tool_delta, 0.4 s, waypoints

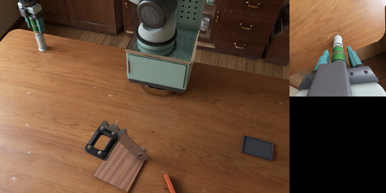R -503 866 1153, -1 100 0, -86 0 51, 60. Camera 1002, 1 77 64, 100 -1 0

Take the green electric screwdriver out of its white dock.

R500500500500500500442
